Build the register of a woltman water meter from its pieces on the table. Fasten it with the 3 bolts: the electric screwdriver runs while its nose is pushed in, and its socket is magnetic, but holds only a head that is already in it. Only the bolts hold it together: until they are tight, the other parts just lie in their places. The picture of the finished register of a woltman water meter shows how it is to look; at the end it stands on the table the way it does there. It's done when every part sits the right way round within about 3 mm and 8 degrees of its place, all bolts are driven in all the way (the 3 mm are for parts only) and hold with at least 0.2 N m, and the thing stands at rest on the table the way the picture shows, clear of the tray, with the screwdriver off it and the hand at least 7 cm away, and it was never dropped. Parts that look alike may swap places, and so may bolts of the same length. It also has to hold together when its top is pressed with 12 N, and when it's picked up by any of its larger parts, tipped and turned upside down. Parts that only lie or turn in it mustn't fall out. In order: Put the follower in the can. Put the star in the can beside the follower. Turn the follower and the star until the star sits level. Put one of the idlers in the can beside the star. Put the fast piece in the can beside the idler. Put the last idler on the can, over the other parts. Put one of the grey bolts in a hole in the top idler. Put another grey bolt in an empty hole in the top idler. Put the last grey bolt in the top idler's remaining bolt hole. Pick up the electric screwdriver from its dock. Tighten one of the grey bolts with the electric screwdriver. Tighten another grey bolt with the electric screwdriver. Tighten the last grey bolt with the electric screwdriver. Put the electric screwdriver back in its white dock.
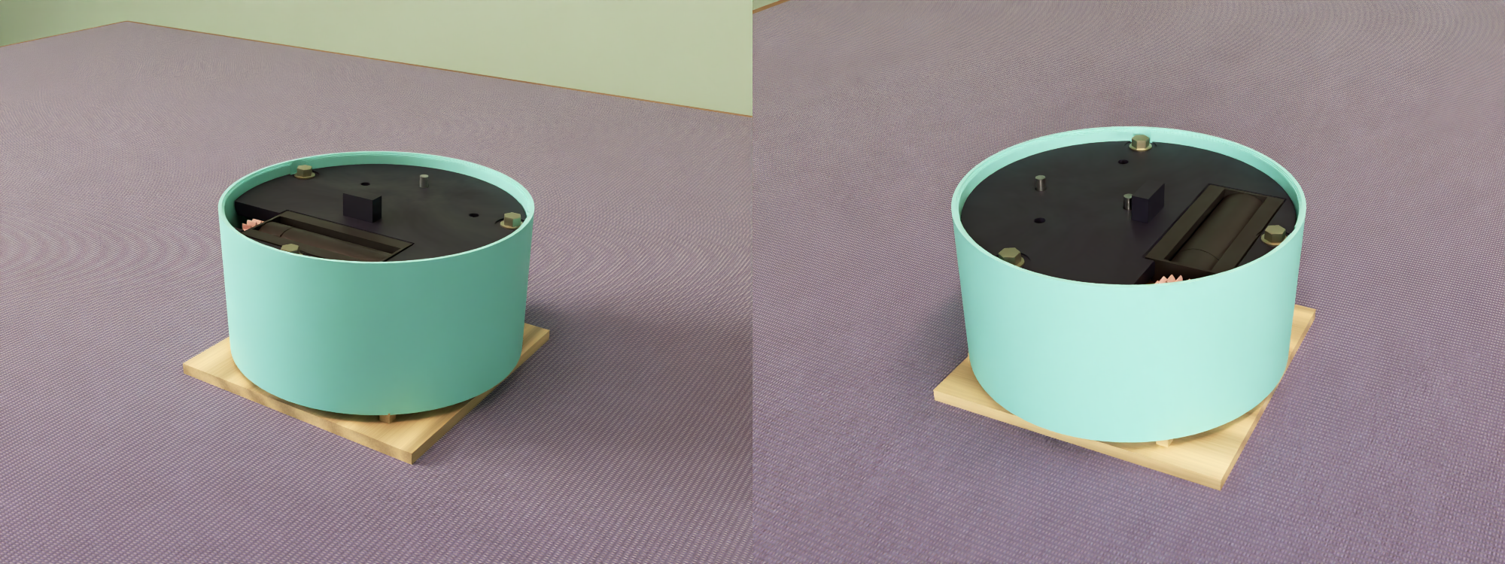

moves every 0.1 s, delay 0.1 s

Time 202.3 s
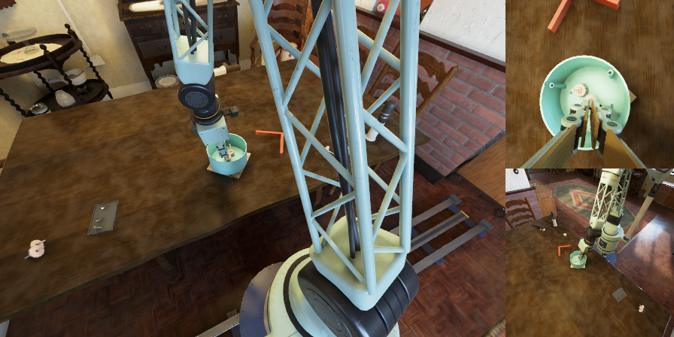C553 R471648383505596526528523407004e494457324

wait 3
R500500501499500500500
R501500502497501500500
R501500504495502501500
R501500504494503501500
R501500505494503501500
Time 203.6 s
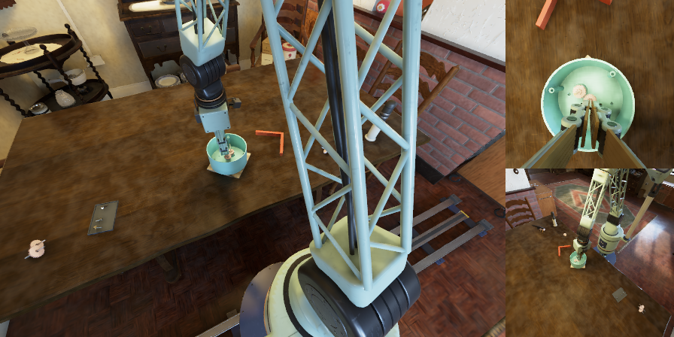C553 R471648385504600509522508403003e498459331

R500500502497505502500
R500500502497507501500
R501500502497506501500
R501500502498501501500
R501499501498497501500
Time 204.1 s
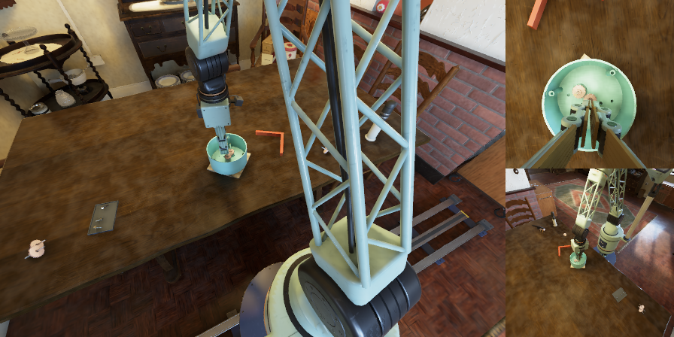C553 R471648387502600502515502401003e500460334

R501499501499496501500
hold
R500500500500499500500
hold
hold
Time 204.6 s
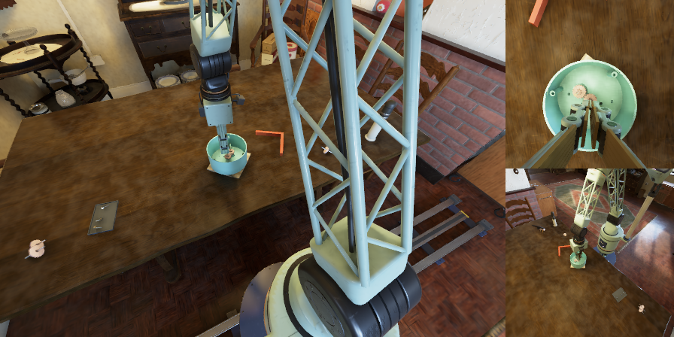C553 R471647387500600500519500402003e501460335

hold
hold
hold
hold
hold
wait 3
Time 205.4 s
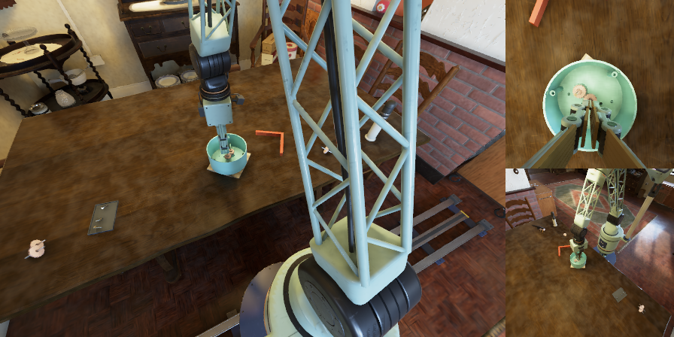C553 R471647387500600500519500402003e501460335

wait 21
R500500499501500499500
R500501497505501498500
R500501495508494496500
R500501493508475494500
R499501494506460493500
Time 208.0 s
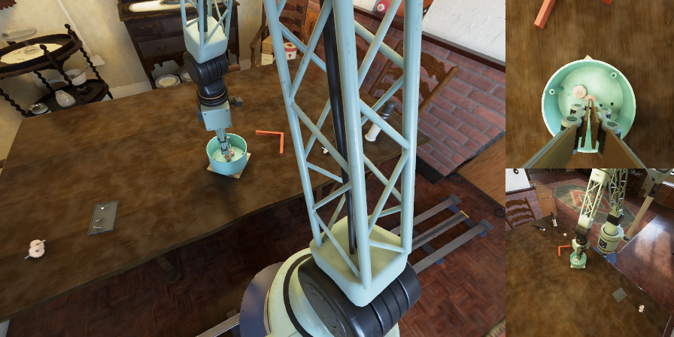C553 R471648386503600508527507404003e499459332

R500501495502457493500
R501501497499458493500
R502500498497459494500
R502500499497461495500
R503500501497473497500
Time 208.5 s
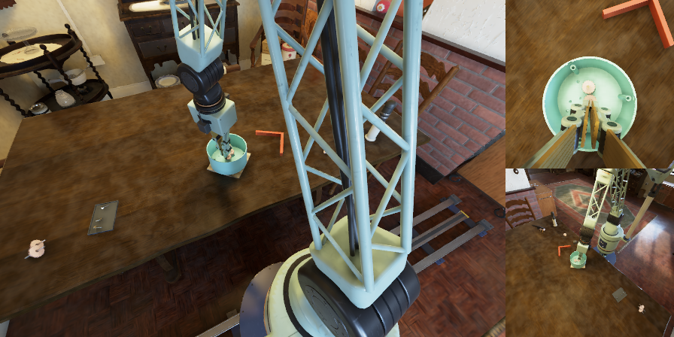C553 R472648384505599514588502452003e497458328

R503500503496488500500
R502500504495495501500
R501501503495497501500
R500500502496502501500
R501500502497506501500
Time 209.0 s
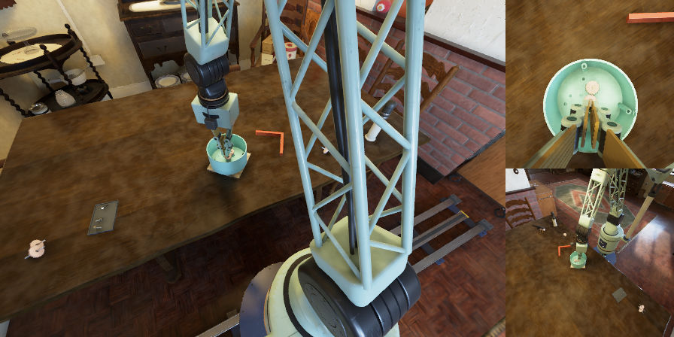C553 R472648385503600507596499471003e499459331

R500500502498507502500
R500500502498506501500
R500500502498502501500
R500500502498497501500
R501500501498496501500
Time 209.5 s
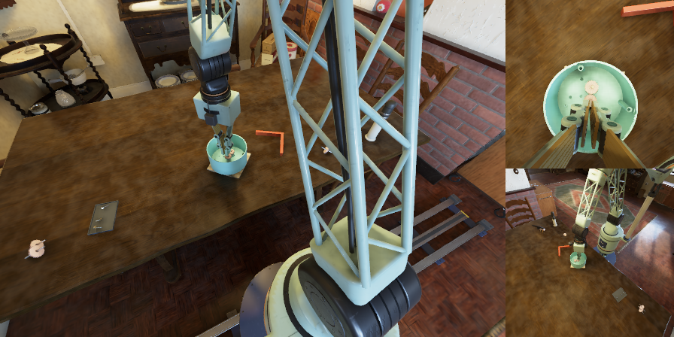C553 R472648386501600502593499464003e500460334

hold
hold
hold
hold
hold
hold
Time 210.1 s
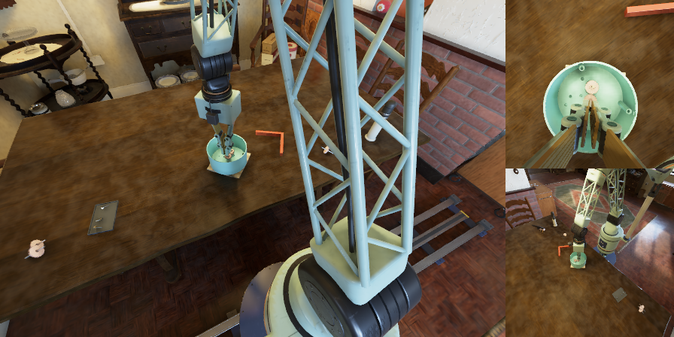C553 R473648386501600500594500466003e501460335

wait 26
R500500498504499499500
R499501495508498497500
R499501493510498496500
R497502494509499496500
R497501495506500497500
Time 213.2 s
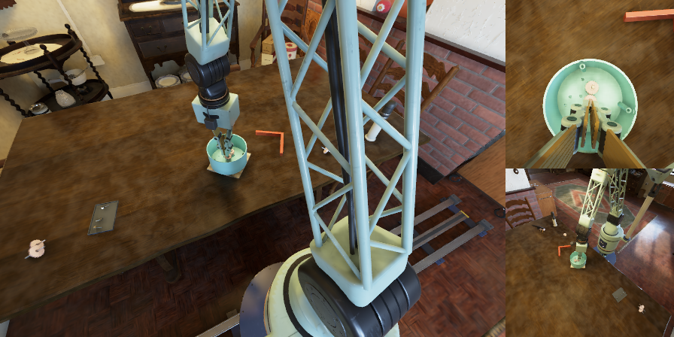C553 R473648385503599510595500468003e499458330

R498501497503500498514
R499501499501500500510
R500501499500500500500
hold
R500500500
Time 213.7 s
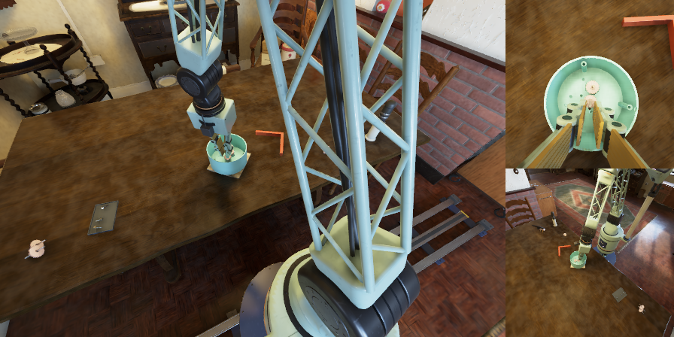C553 R472648384506598517595500468014e496458328

R502499503498500500500
R503500507497500501500
R505500512495501502500
R506500515493501503500
R507500517492500503500
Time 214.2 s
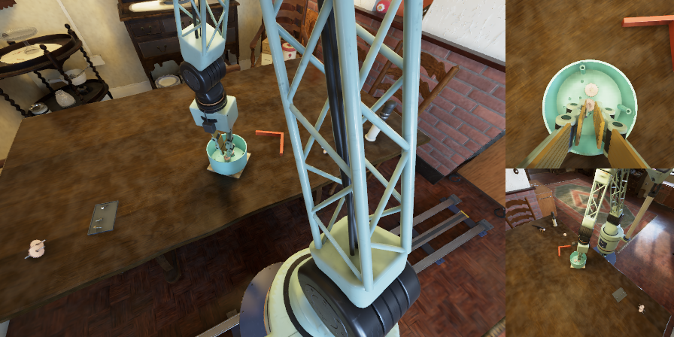C553 R473648386505599513595499468016e498459330

R506500516492500503500
R504500511495501502500
R502499506498501502484
R501500502499500501500
hold
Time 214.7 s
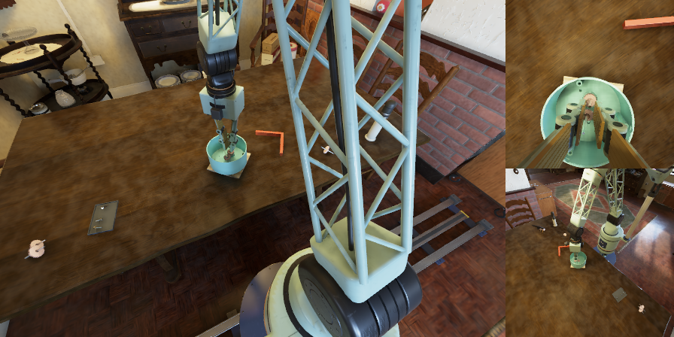C553 R475648393500600500594500467016e503461338

hold
hold
hold
hold
R499500500500506500500
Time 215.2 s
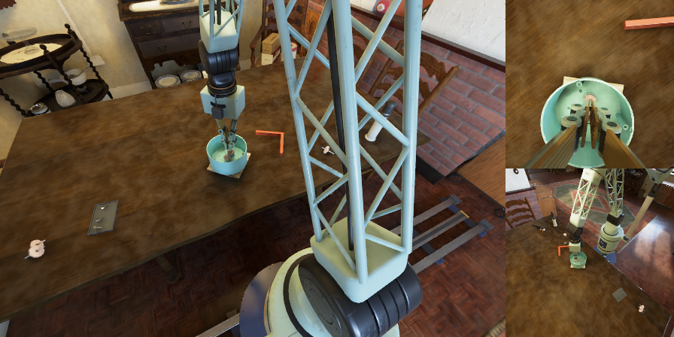C553 R475648393500600500594500467003e503461339

R499500500500513500500
R498500501500522500500
R498500501500530500500
R498500501500535500500
R498500501500537500500
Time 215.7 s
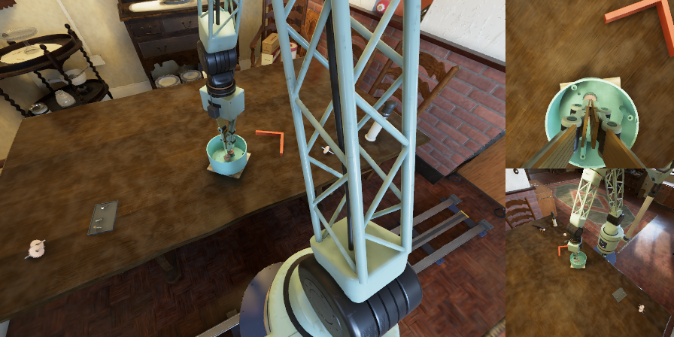C553 R475648393500600500580500439003e503461339

R498500502500536501500
R499501502500533501500
R500500501500526501500
R500500500500518500500
R500500500500509500500
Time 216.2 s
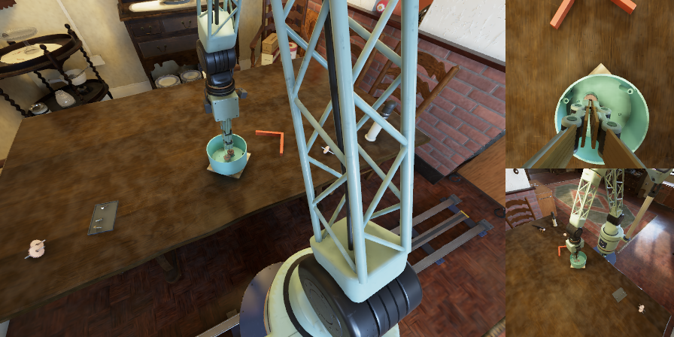C553 R474648394500600500529500404003e502462339

R499500500500503500514
R500500500500501500510
hold
R500500500
R500500500500499500500
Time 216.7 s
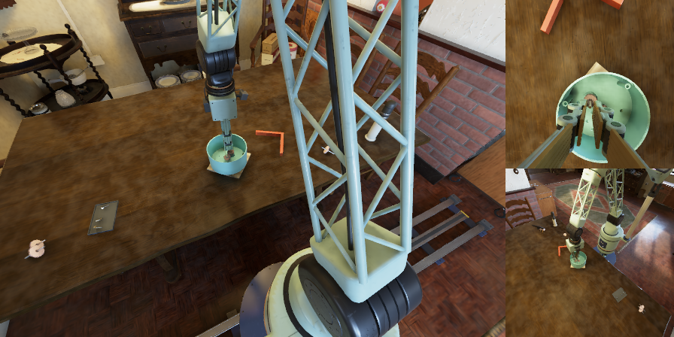C553 R474648394500600500521500402013e502462339

R500500500500495500500
R500500499500489500500
R500500499500480500500
R500499498500472500500
R501500498500467499500
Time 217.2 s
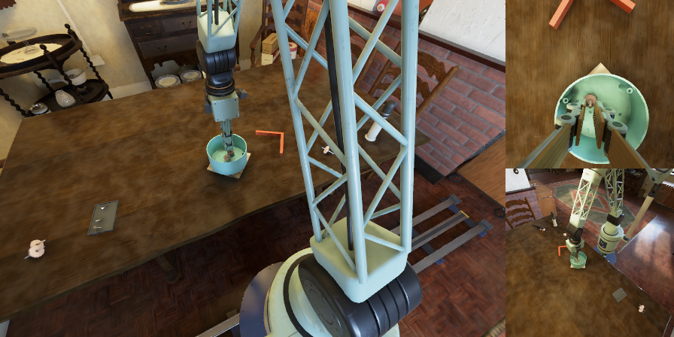C553 R474648394500600500537500407016e502462339

R502500498500464499500
R501500499500463500500
R501499499500464500500
R500500498501471499500
R500501496502480498500
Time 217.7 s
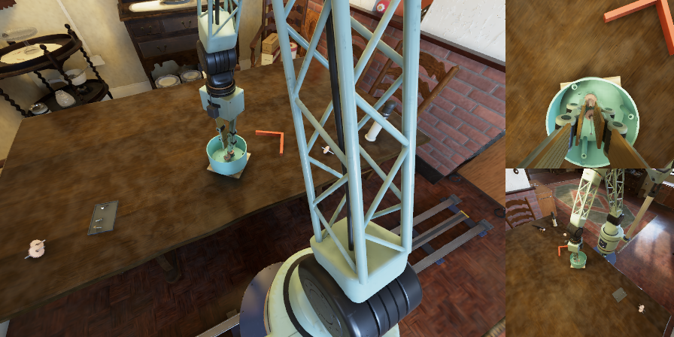C553 R475648393500600500583500444016e503461338

R497501492506488497500
R495501487509495497500
R493500484510499497500
R494501485508500497500
R495502486507500497500
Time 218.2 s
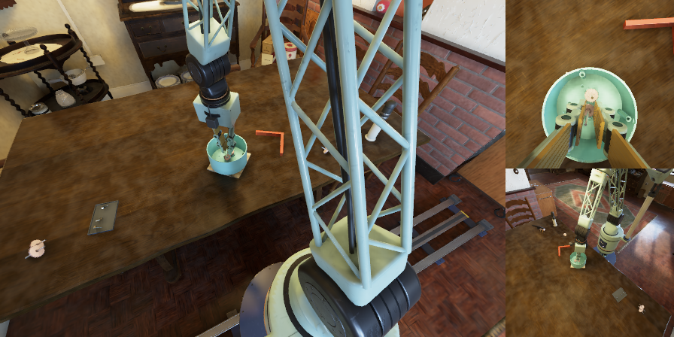C553 R473648388504599512595500469016e499459332

R497502489506500497500
R497500491505499498500
R498500494504499499500
R499500497502500499500
hold
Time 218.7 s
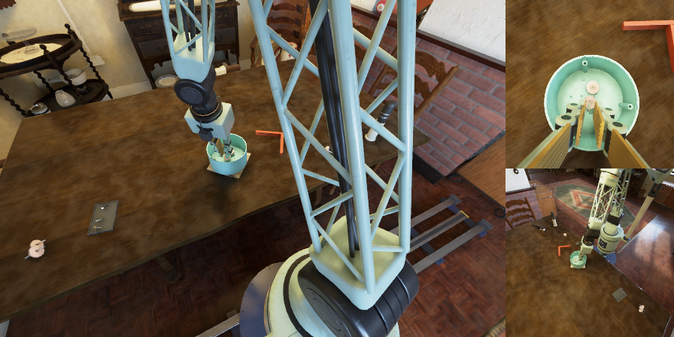C553 R471649383508597523595499470016e494458326

hold
hold
hold
hold
hold
hold
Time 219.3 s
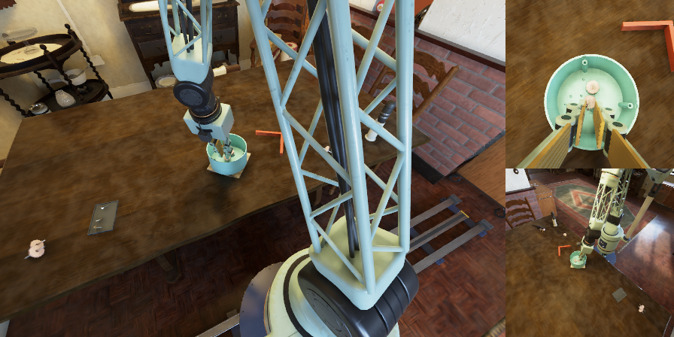C553 R471649383509597523595499469016e493458325

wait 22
R498500501498501497500
R496500500497502494500
R496501499
hold
hold
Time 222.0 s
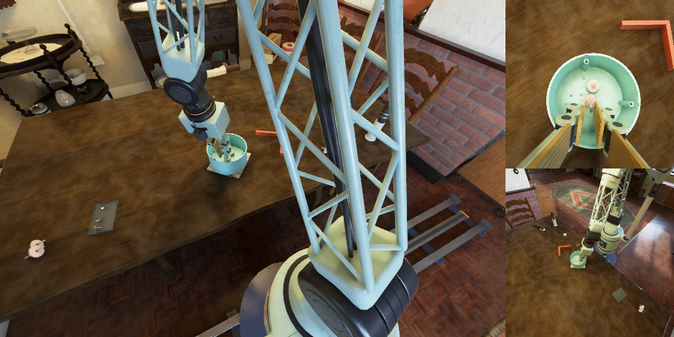C553 R470649383514597520594493468016e490459326

hold
hold
R500500500500500500484
hold
hold
hold
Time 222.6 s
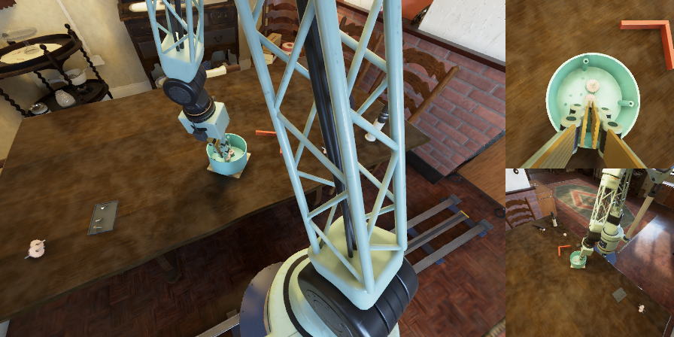C553 R470649383514597520594493468004e490459326

hold
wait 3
R500499500499500501500
R502498502496499503500
R504498504494499506500
R505498505492499508500
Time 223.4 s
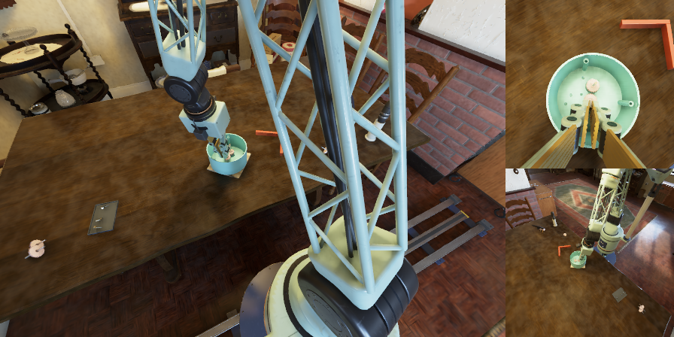C553 R471648383513597518595494468003e492459327

R504498505492499507500
R503499504494498505500
R501500503496498503500
R500500502497502502500
R500500501497506501500
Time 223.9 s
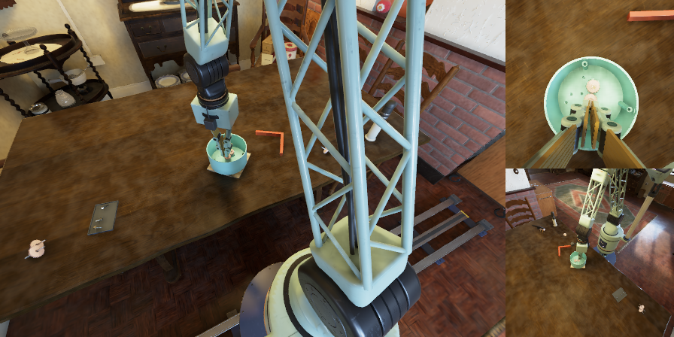C553 R472648385502600506596500471003e499459331

R500500502498507501500
R501500502498505501500
R501500502498500502500
R501501501498496502500
hold
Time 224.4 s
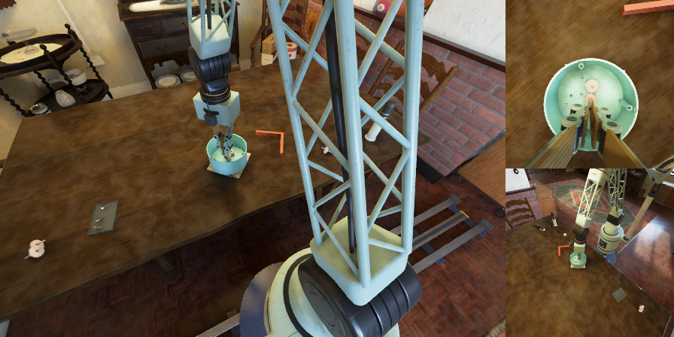C553 R472648386501600501593500464003e501459334

R500500501
R500499500500499500500
hold
R500500500
hold
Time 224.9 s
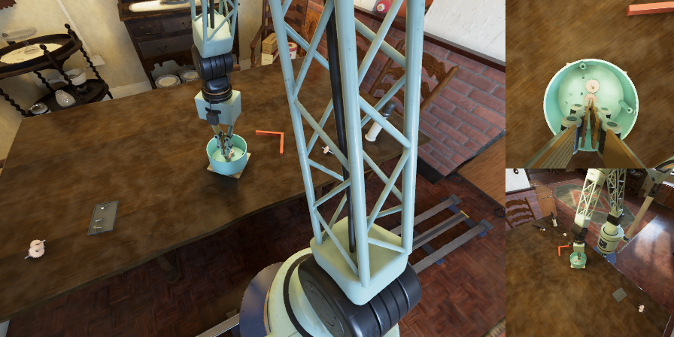C553 R472648386500600500595500468003e501460335

hold
hold
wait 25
R500500500502500499500
R500500499504499498500
R500500498505498497500
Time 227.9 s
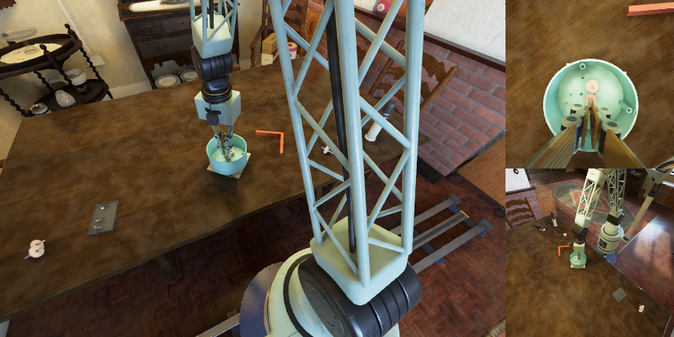C553 R472648386500600501595500468003e501460334

R500500497506498498500
R499500497505505498500
R498500498505516500500
R498500499504522501500
R498500498504524501500
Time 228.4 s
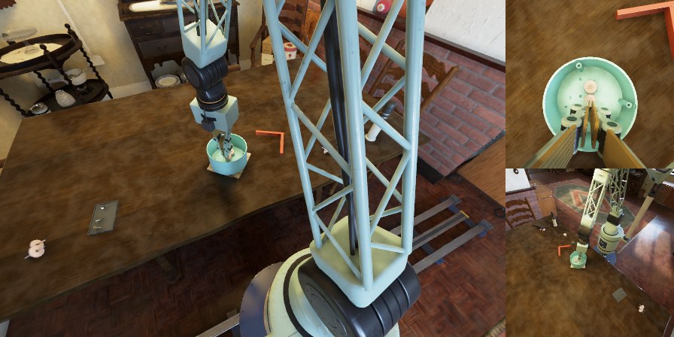C553 R472648385504599511589501455003e499458330

R498500499503529502500
R498500501503536504500
R499500502502539506500
R499500502502541506500
R500500503500534505500
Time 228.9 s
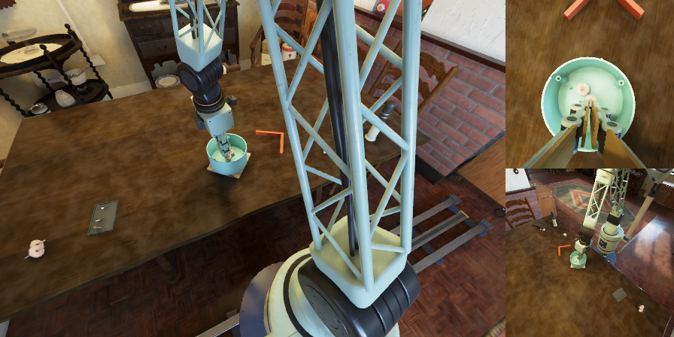C553 R471648385505599514553509416003e497458329

R500500503498517503500
R501500503496503502500
R501500503495497502500
R502500503495498502500
R501500502496502502500
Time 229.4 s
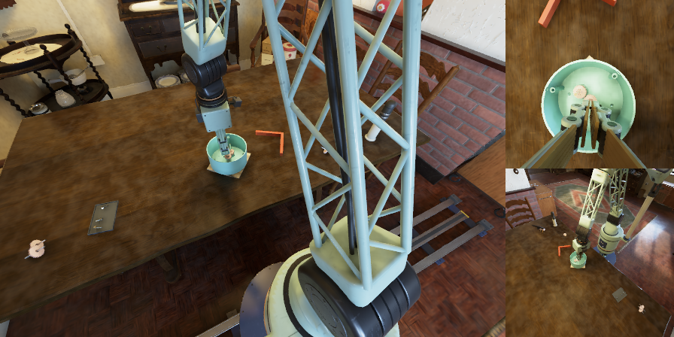C553 R471648386503600508526507404003e498459331

R501500501498506502500
R500499501498507501500
R500499501498504501500
R500500502497499501500
R501500501498497501500
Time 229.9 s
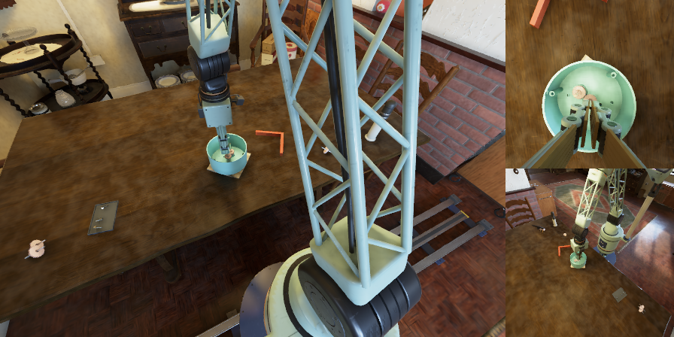C553 R472647387501600502519501402003e500460334

R501500501499497501500
R501500501
hold
hold
hold
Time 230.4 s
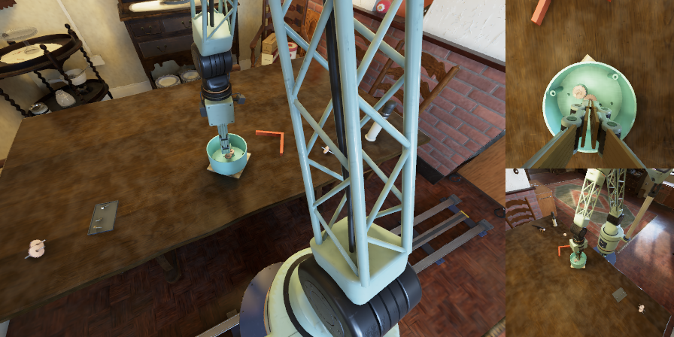C553 R472647387500600500522500403003e501460335

hold
hold
hold
hold
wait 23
R500501500500500499500
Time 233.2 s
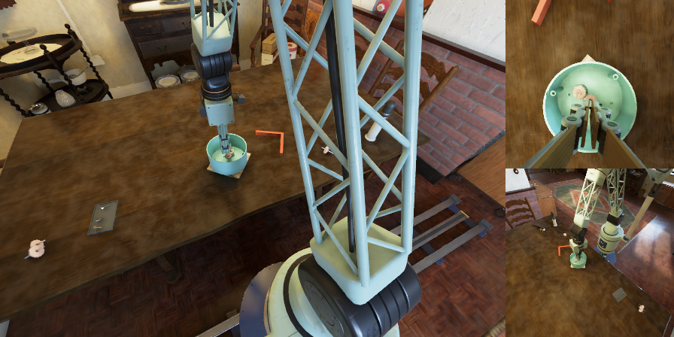C553 R472647387500600500522500403003e501460335

R500501498504502498500
R499501495508503497500
R499501494510502496500
R498501495509501496500
R498501496506500497500
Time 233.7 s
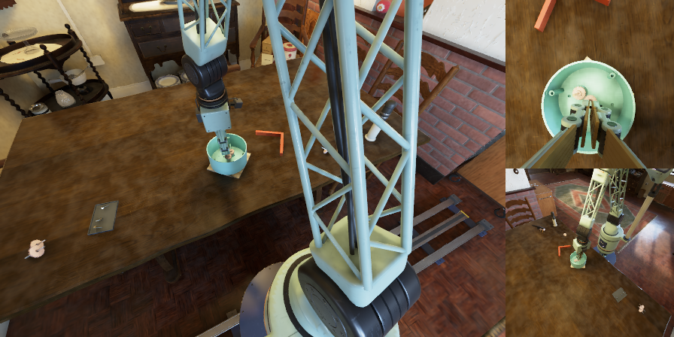C553 R472648386503600509520508402003e499459331

R498500497503500499514
R499501498501501500510
hold
hold
R501500500500497499500
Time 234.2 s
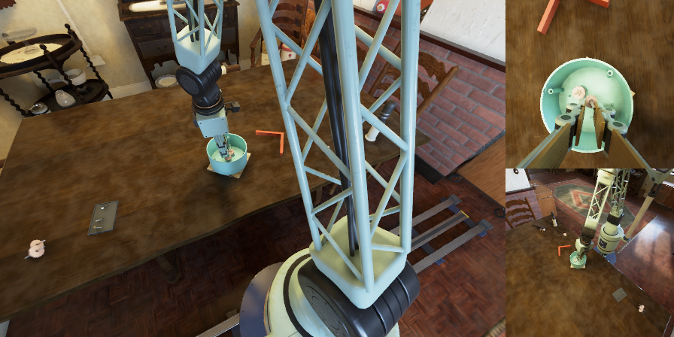C553 R471648385506599516519515403016e496458328

R500500498501484496500
R499501495503472492500
R499501495503466491500
R500501496501462491500
R502500497498460491500
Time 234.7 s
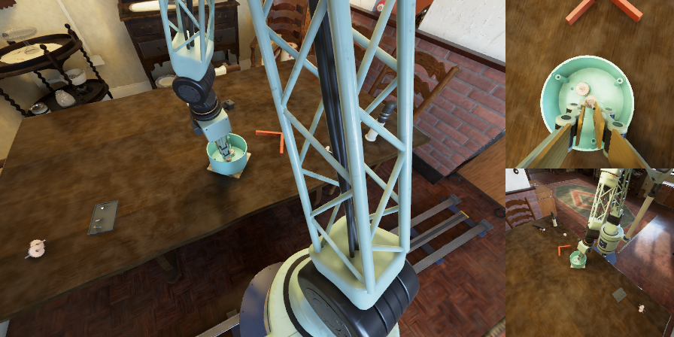C553 R471648383508597522559513420016e494458326

R502500498497460490500
R503500500497462491500
R503500503496476495500
R503499507494492500500
R504500511493500502500
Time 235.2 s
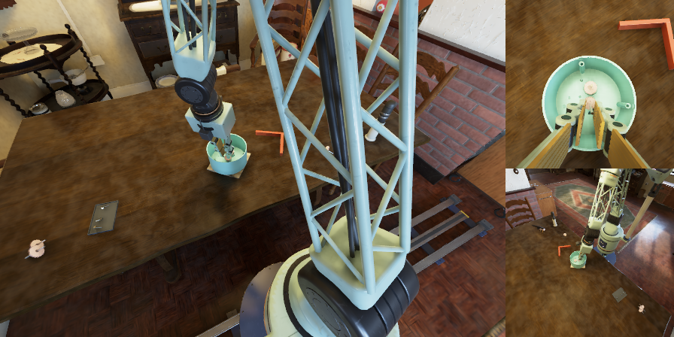C553 R472648384508597521595499468016e494458326

R505500512492501503500
R505500512492500503500
R505499514492500503500
R504498516492500504500
R503498513493500503500
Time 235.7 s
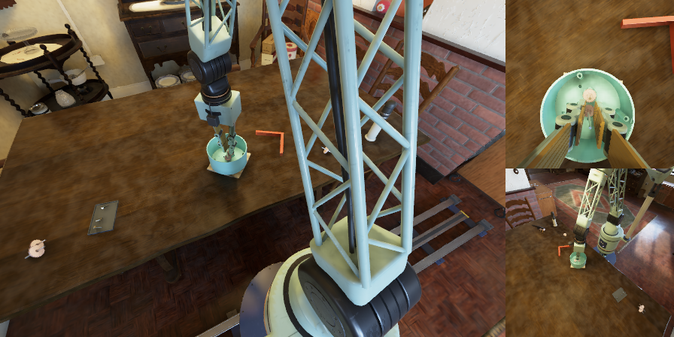C553 R475648390503600506594499467016e500460334

R501499508496500502484
R500500503498500501500
hold
hold
hold
